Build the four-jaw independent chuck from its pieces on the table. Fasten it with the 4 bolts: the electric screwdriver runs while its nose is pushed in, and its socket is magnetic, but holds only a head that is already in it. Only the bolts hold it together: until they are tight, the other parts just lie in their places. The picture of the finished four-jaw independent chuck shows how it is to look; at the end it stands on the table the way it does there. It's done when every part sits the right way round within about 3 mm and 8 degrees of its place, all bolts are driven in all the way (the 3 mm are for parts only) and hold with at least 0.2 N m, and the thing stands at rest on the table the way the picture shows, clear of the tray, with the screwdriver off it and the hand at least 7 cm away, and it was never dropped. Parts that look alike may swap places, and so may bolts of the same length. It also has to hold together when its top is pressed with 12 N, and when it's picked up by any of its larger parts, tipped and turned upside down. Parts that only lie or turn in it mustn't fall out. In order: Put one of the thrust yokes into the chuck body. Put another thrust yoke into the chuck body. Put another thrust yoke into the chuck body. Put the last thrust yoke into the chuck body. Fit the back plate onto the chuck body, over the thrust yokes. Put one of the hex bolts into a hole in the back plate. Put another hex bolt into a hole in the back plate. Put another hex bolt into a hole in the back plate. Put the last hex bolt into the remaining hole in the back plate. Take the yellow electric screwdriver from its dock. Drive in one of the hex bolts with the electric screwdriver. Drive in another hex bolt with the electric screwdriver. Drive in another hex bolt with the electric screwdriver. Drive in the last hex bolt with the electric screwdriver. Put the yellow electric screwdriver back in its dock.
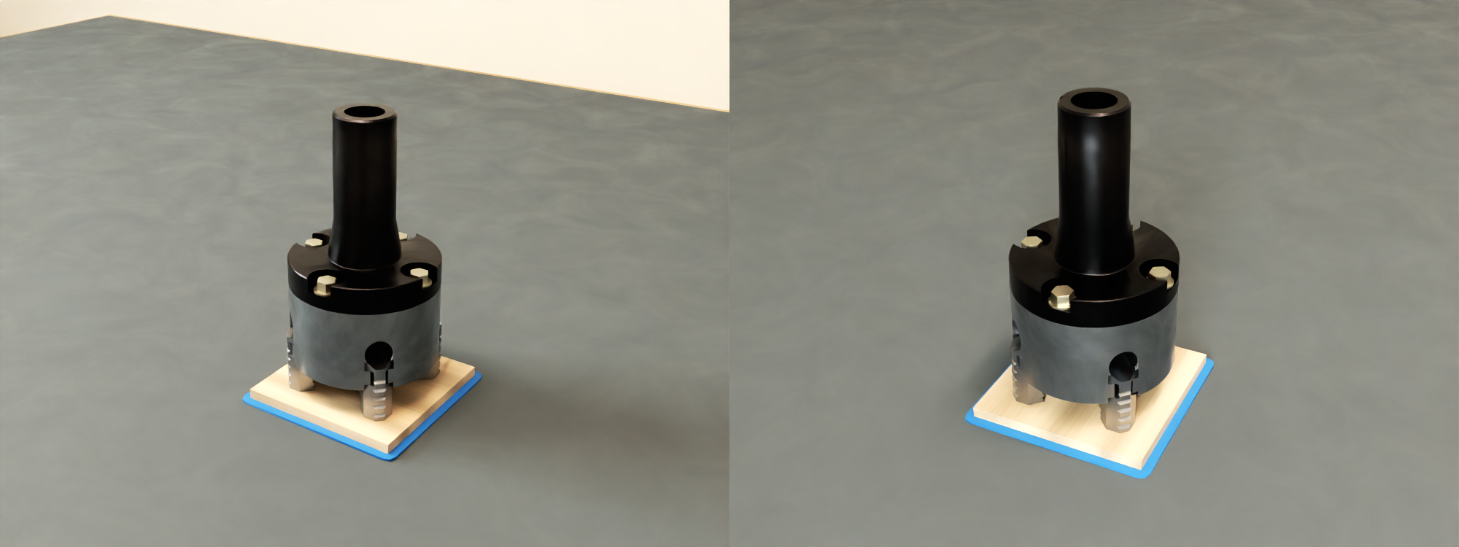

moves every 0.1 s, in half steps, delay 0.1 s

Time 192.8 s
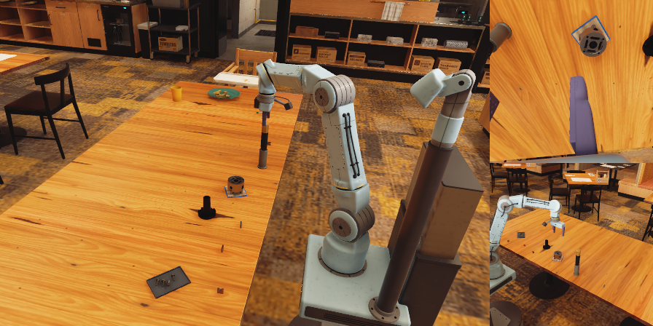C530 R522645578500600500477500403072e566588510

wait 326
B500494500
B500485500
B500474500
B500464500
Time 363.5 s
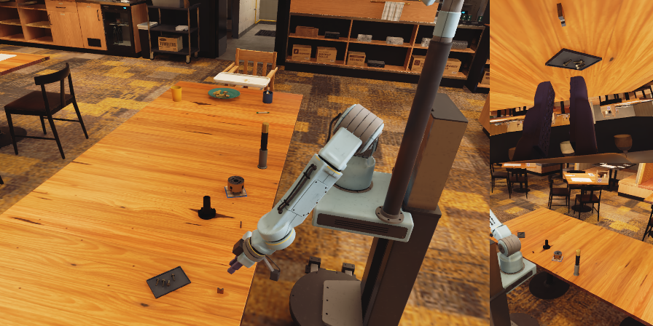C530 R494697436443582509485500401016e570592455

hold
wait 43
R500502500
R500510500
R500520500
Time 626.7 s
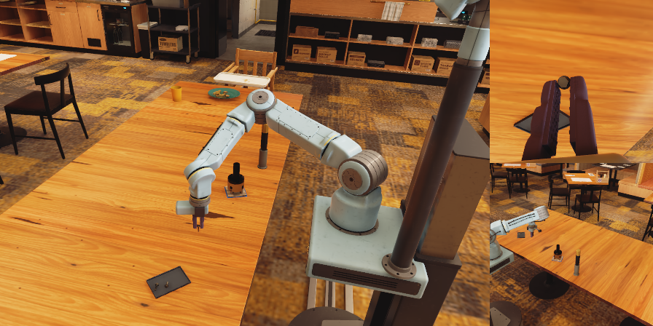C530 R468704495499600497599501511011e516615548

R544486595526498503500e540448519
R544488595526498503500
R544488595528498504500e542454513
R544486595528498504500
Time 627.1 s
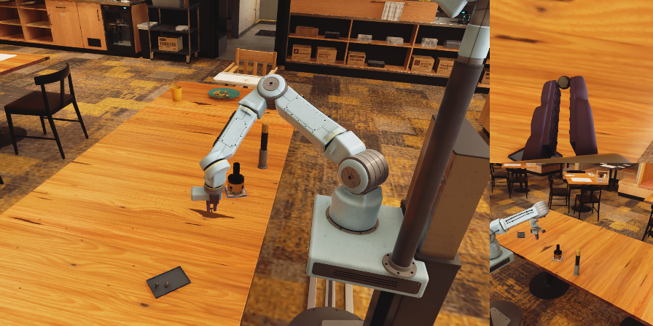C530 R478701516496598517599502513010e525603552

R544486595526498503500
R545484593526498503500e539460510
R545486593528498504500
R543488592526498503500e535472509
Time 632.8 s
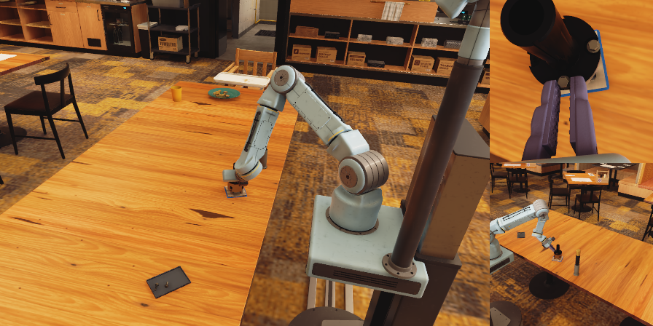C530 R499703567485572568598503519010e538596559

R502508501
R500500500
hold
hold
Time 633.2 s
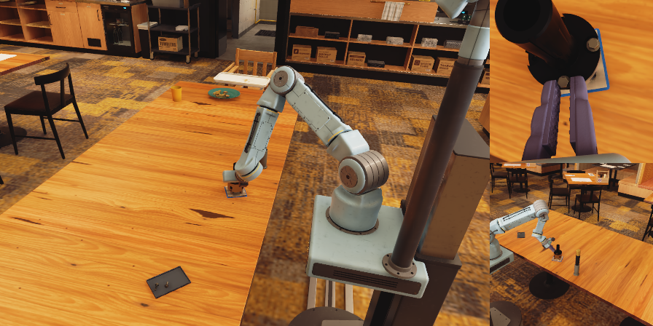C530 R499704567485572568598503519011e538597559

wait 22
R502500501
hold
R502502501500500500514
R502502501500500500506
hold
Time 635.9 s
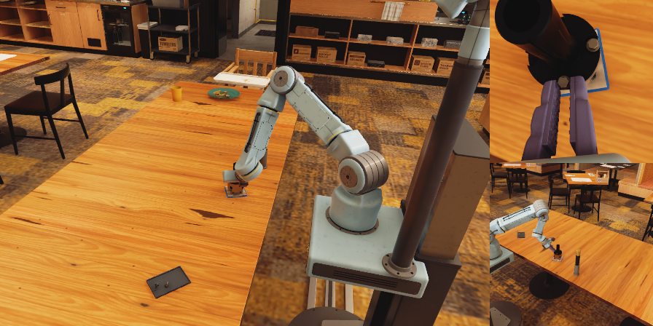C530 R499704567484572568598503519015e538597559

R501500503
R504500501
R504498501
hold
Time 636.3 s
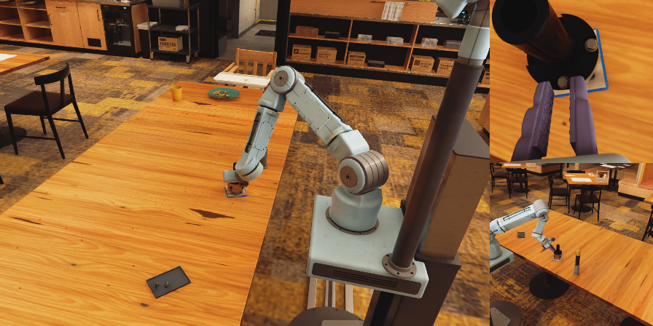C530 R500704567484572568598503519017e538596559

hold
hold
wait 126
R501492498498500499500
R501484496494502498500
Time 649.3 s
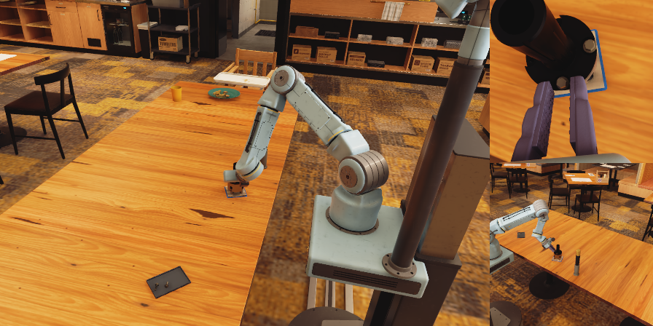C530 R500704567485572568598503519017e538596559

R499476487490504498500
R493472474486504497500
R482474455482504496500
R471484440480506497500e493488489
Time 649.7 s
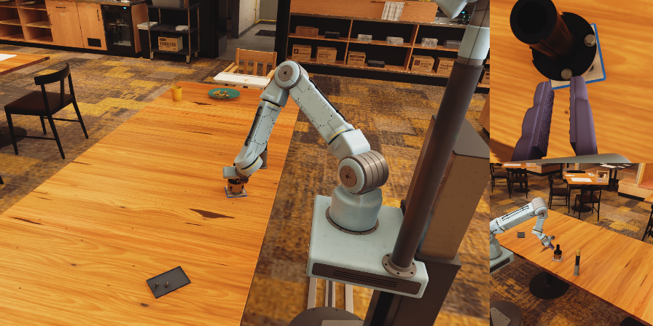C530 R499699564487577563599503517017e541591558

R461496422480506497500
R457506409480504497500e460516481
R452508405482504498500
R450508405482506498500e453526478
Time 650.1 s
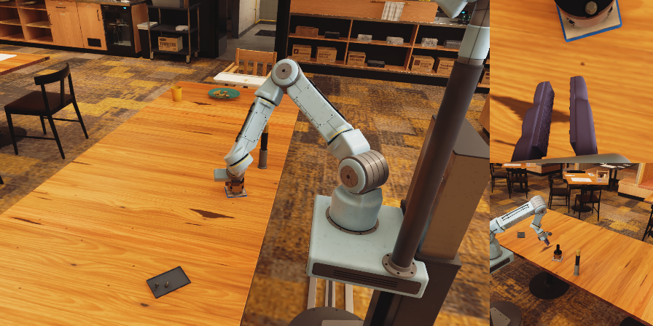C530 R491698548491586551599502513017e536591554

R448508404480506497500
R450506409480506497500
R451504407480506497500e457530478
R451504403479506499500
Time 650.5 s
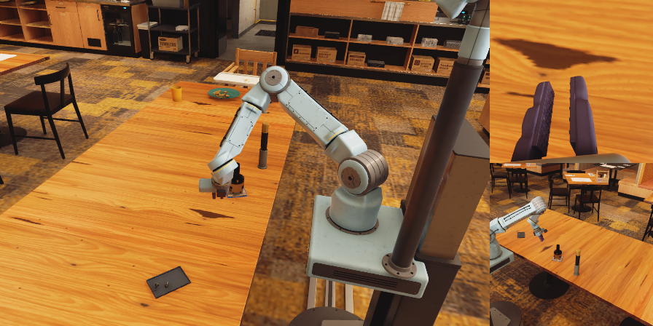C530 R481699527495592538600502508017e525596548

R452508404479504499500e456538475
R455510402481504499500
R454512404481506499500e458542470
R455510407481506499500
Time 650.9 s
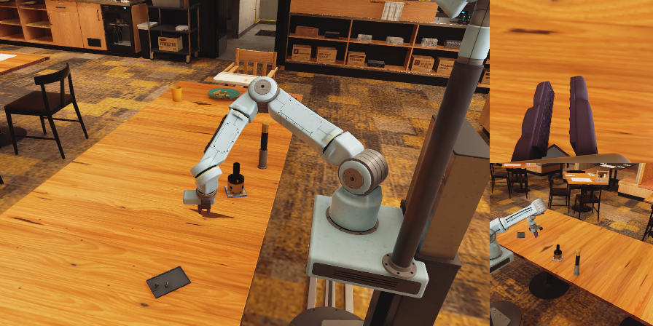C530 R470701505498597524600501504017e515604542

R458510406479506499500e460544468
R457508403478504501500
R454508404480504501500e461544460
R451508401480506501500
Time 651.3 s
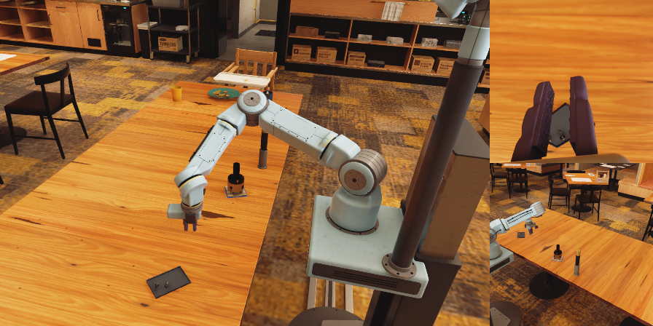C530 R461703484499600509600501500017e507613535

R454508406481506499500
R455508409480506501500e468548454
R457512409480506501500
R458516416480506501500
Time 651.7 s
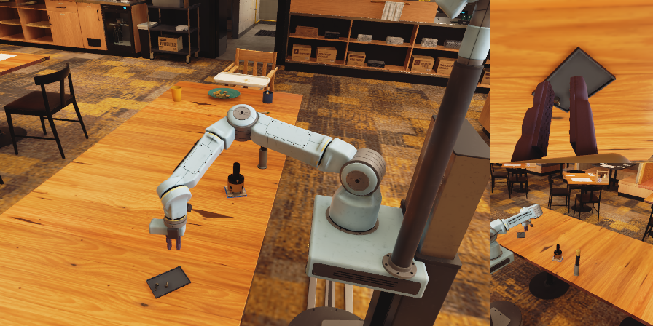C530 R450705463499600494600500495017e498623524

R465522432480504503500
R474528450480504503500e490556486
R485528471482506502500
R495528485485504501500
